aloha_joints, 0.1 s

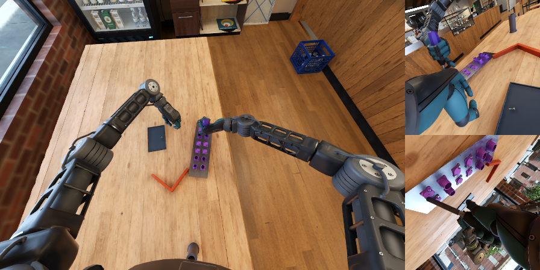R joints 71 32 -100 86 -7 26 -29, 565 68 142, 66 75 -9, -73 61 -32, 0, tips 66 95 79, 21 30 73, 5 27 64, -12 29 62. L joints 54 28 -53 53 95 -96 -92, 547 208 45, -17 0 -99, 37 93 -6, 3, tips 18 -34 107, 18 -60 108, 6 -43 74, -10 -41 66. Torso joints 328. Base. Head 7 66. Camera 219 7 710, 41 5 -91, 12 -99 0
[0.944, 0.482, -0.932, 0.929, 1.651, -1.675, -1.605, 0.03, 0.018, -0.034, 0.107, 0.018, -0.060, 0.108, 0.006, -0.043, 0.074, -0.010, -0.041, 0.066, 1.239, 0.563, -1.752, 1.499, -0.123, 0.454, -0.508, 0.00, 0.066, 0.095, 0.079, 0.021, 0.030, 0.073, 0.005, 0.027, 0.064, -0.012, 0.029, 0.062, 0.328, 0.000, 0.000, 0.000, 0.122, 1.144]

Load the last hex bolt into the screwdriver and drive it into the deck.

[0.944, 0.491, -0.965, 0.936, 1.624, -1.754, -1.781, 0.03, 0.018, -0.034, 0.107, 0.018, -0.060, 0.108, 0.006, -0.043, 0.073, -0.010, -0.040, 0.065, 1.246, 0.581, -1.750, 1.537, -0.135, 0.427, -0.520, 0.00, 0.064, 0.096, 0.079, 0.021, 0.030, 0.067, 0.005, 0.030, 0.060, -0.012, 0.032, 0.057, 0.329, 0.000, 0.000, 0.000, 0.122, 1.144]
